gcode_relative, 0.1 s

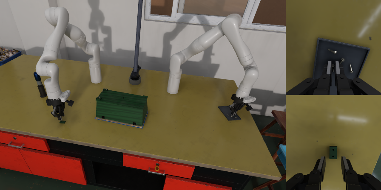R 592 -337 63, 0 0 -100, 99 13 0, 30. L 272 761 34, 0 0 -100, 51 -86 0, 6. Camera 1310 262 809, -81 -11 -58, -17 98 5

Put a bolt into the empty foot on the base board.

T2 G91 G1 X-2.1 Y0.0 Z-0.3 A0.0 B0.0 C0.0 S7.8
